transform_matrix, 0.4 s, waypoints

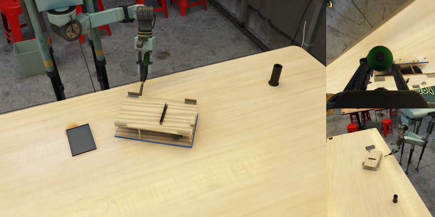R 514 290 853, 33 -17 -93, 57 82 5, 30. Base. Camera 1669 -11 1713, -69 23 -68, 34 94 -3
matrix: -0.755 0.568 0.328 0.514 0.545 0.821 -0.170 0.290 -0.366 0.050 -0.929 0.853; gripper: 0.030
base: 0.000 0.000 0.000

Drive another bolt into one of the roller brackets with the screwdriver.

matrix: -0.750 0.571 0.334 0.526 0.550 0.819 -0.166 0.282 -0.368 0.060 -0.928 0.852; gripper: 0.001
